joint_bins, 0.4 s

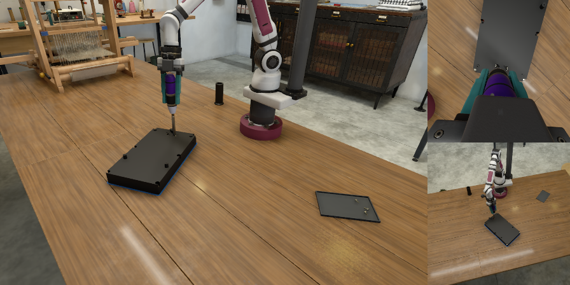R joints 29 14 115 1 54 -91, 335 -133 179, 16 13 -98, 61 -79 0, 34. Camera 803 615 538, -57 -64 -52, -75 66 1

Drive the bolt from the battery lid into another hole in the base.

128 123 124 123 139 128 1
